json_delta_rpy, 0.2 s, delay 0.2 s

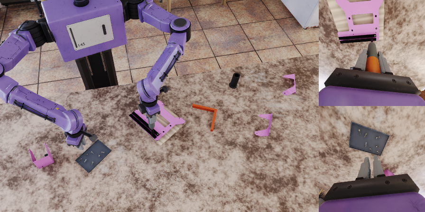R 526 -219 871, -1 -5 -100, 81 -59 2, 14. L 564 107 945, 1 1 -100, 99 10 2, 30. Base. Camera 1151 -114 1932, -52 23 -82, 41 91 0

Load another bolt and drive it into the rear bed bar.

{"right": {"position": {"x": 6.3, "y": -4.6, "z": -12.2}, "rotation": {"roll": -4.1, "pitch": 1.4, "yaw": 12.9}, "grip": 0.12}, "left": {"grip": 0.21}}
